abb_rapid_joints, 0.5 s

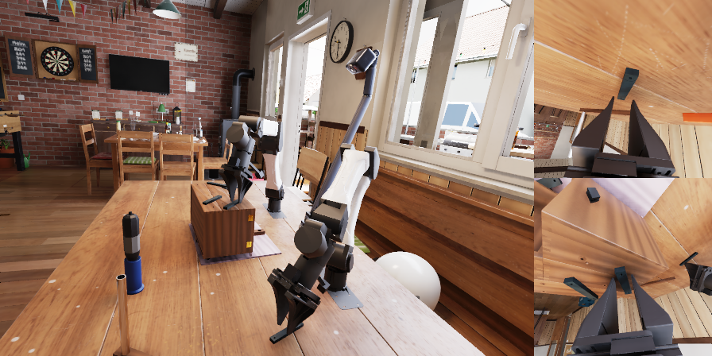R joints 56 26 59 68 92 4, 316 68 190, 29 36 -88, -77 63 0, 27. L joints -42 -27 153 16 77 -15, 263 447 27, 60 24 -77, -38 92 -1, 28. Camera 474 923 483, -28 -93 -24, -96 27 7
T_ROB_R: MoveAbsJ [55.6,25.9,58.5,67.8,92.1,4.5], vmax, fine, tool0;
T_ROB_R: g_MoveTo 26.7;
T_ROB_L: MoveAbsJ [-42.2,-27.3,153.3,15.7,77.0,-14.8], vmax, fine, tool0;
T_ROB_L: g_MoveTo 28.2;

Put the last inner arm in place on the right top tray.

T_ROB_L: MoveAbsJ [-42.2,-26.5,155.9,13.0,77.2,-14.5], vmax, fine, tool0;
T_ROB_L: g_MoveTo 28.1;
